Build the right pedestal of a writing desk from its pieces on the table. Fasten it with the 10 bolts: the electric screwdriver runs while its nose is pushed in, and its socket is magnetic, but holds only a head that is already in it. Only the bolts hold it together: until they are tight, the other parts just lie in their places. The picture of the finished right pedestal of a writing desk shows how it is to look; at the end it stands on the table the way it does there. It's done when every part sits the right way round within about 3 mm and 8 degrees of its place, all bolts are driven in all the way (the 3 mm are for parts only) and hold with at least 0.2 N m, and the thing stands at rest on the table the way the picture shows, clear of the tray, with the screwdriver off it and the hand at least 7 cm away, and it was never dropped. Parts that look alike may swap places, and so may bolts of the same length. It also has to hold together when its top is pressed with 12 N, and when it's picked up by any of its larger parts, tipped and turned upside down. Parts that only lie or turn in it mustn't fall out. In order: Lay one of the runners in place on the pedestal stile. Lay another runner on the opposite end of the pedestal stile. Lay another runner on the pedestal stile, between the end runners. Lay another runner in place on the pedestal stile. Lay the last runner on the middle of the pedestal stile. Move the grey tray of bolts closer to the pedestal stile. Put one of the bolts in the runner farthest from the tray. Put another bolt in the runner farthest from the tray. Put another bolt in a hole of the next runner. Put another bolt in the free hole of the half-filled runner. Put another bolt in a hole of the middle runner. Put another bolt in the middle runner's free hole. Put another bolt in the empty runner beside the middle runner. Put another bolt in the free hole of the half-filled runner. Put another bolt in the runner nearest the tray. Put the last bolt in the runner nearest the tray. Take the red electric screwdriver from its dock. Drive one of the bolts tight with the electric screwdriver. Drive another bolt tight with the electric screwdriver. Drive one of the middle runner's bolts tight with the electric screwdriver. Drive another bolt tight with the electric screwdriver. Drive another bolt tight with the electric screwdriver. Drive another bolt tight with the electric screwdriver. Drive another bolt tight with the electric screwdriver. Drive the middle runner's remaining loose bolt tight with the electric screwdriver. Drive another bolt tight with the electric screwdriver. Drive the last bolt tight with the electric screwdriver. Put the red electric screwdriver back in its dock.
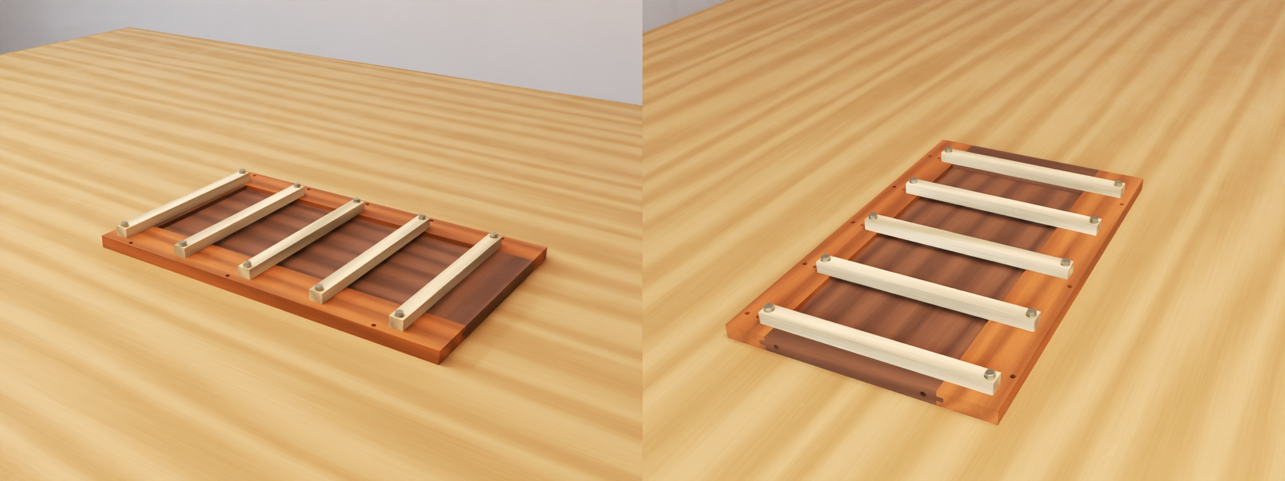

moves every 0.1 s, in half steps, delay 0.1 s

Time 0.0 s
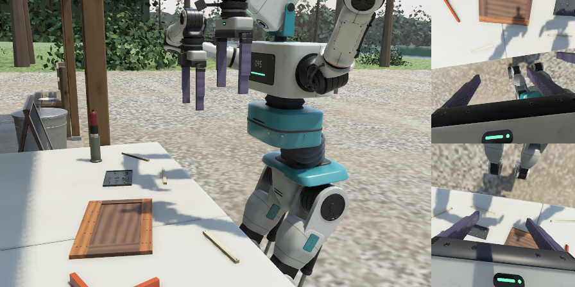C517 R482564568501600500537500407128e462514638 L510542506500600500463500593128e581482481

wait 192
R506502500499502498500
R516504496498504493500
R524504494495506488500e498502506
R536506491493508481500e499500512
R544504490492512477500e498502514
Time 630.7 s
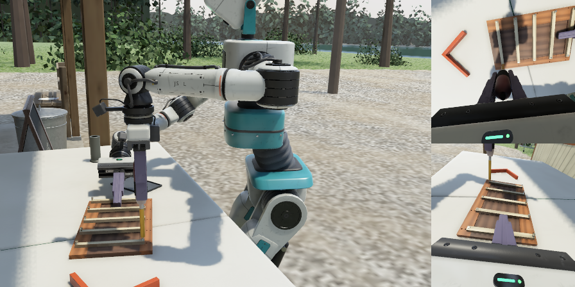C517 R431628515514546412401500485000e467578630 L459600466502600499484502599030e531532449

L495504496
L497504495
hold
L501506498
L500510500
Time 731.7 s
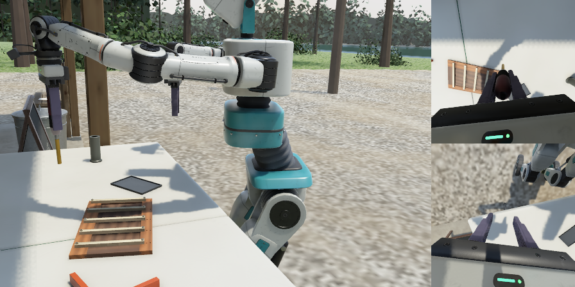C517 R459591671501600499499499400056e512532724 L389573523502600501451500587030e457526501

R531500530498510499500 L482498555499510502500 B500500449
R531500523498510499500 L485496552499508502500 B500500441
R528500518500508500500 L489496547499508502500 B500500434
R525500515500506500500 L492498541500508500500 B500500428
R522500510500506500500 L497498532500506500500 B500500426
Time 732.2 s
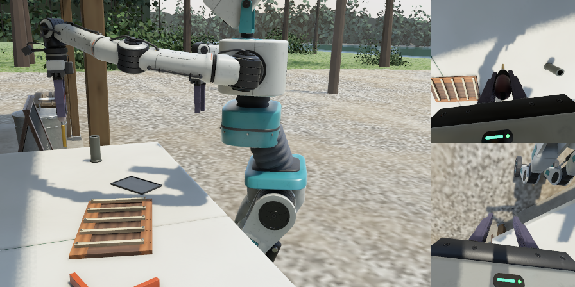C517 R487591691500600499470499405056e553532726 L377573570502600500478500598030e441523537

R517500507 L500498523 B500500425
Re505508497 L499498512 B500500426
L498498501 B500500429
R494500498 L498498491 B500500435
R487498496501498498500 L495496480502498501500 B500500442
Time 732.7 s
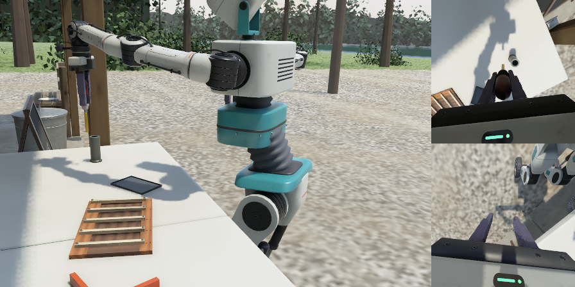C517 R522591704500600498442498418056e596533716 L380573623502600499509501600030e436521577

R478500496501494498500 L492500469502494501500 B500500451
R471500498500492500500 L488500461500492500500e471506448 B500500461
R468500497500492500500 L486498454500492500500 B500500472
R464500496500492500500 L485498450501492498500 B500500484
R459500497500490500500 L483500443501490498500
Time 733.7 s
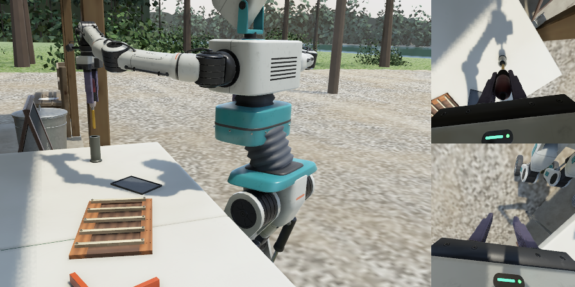C517 R529591705500600498437499423056e603532713 L382573632501600500515500599030e422526572

R500500500 L501498498
hold
hold
R500500500
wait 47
L500500500
L500504500
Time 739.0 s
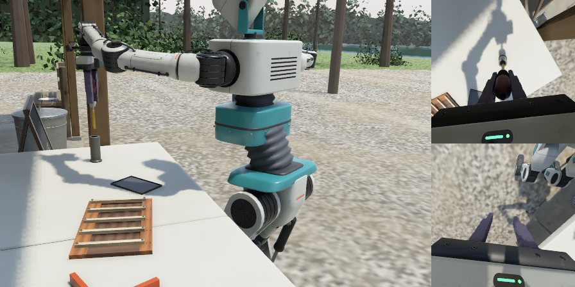C517 R529591705500600499437499422056e603532713 L382573632502600500515500599030e421527572

L500510500
L501516498
L501524498
L501534498
L500542500
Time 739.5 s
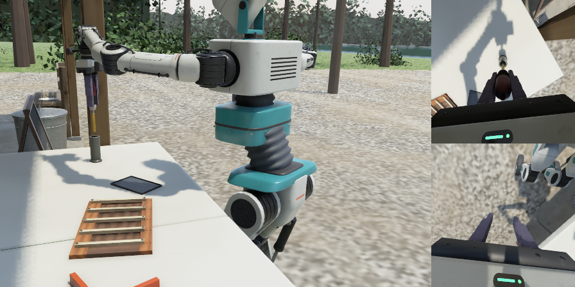C517 R529591705500600499437499422056e603532713 L382577632501600500515500599030e421529571

L502546501
L500548500
L501550498
L500550500
L500550500
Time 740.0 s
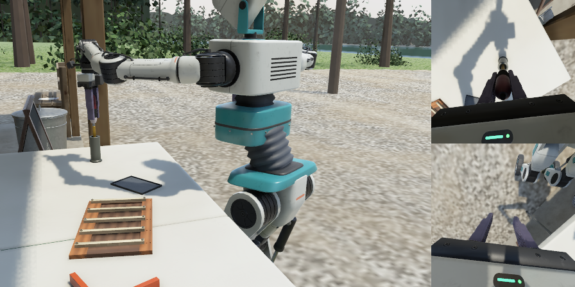C517 R529591705500600499437499422056e603532713 L382591632502600500515500599030e420536569

L502546501
L502538501
L500530500
L500522500
L499514502
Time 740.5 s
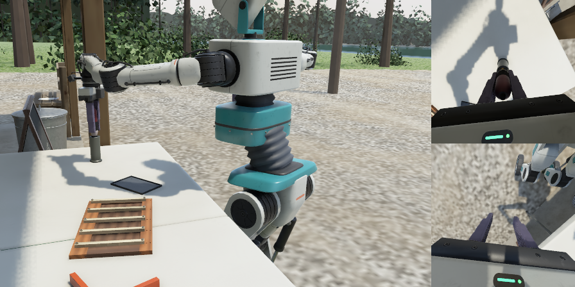C517 R529591705500600499437499422056e603532713 L382603631502600500515500599030e421542568

L499506502
L502504501499500502522
hold
hold
hold
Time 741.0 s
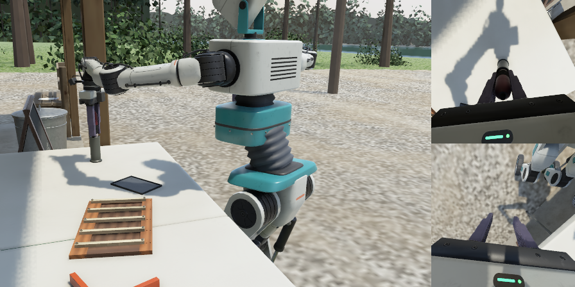C517 R529591705500600499437499422056e603532713 L382605632501600499515501599030e421544568

hold
hold
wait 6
L498498499
L500490500
L500476500e498482501
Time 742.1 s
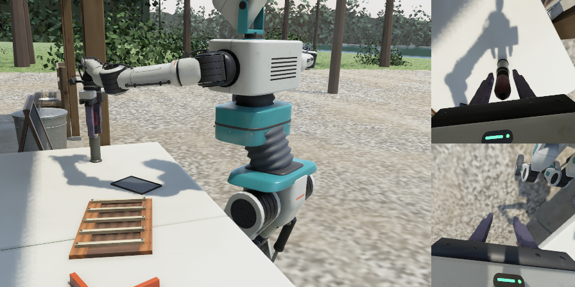C517 R529591705500600499437499422056e603532713 L382605632501600499515500599052e421544568

L500462500
L500450500
L500440500
L500432500
L500430500
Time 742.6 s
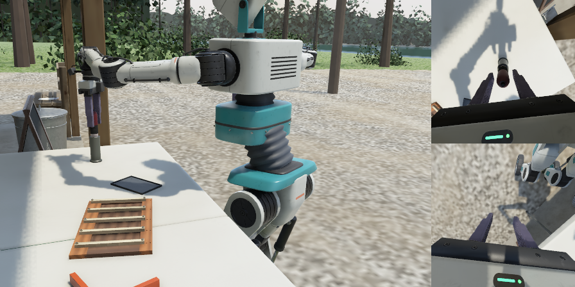C517 R529591705500600499437499422056e603532713 L382593632501600500515500599052e420538568

L500434500
L500442500
L501452498
L501466498
L500480500
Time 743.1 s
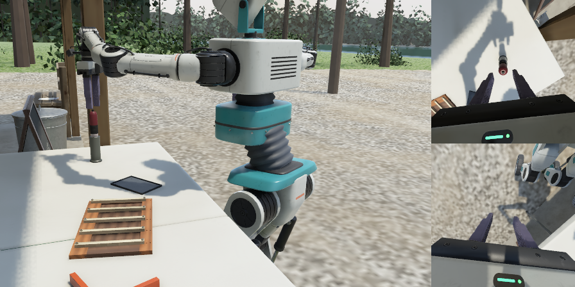C517 R529591705500600499437499422056e603532713 L382577632501600500515500599052e421529571

hold
hold
hold
hold
hold
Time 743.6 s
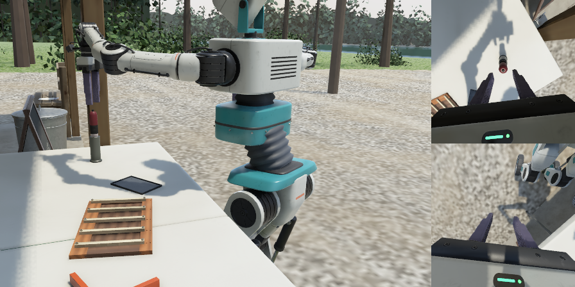C517 R529591705500600499437499422056e603532713 L382574631501600500515500599052e421528571

hold
hold
hold
hold
hold
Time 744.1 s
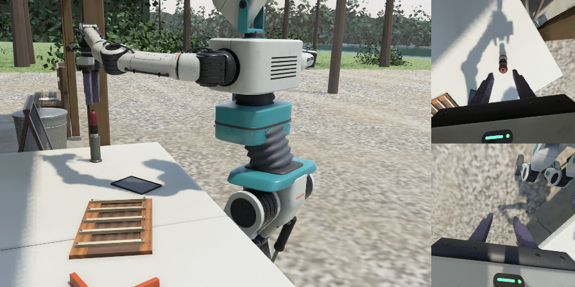C517 R529591705500600499437499422056e603532713 L382574632501600499515500599052e421528571

done
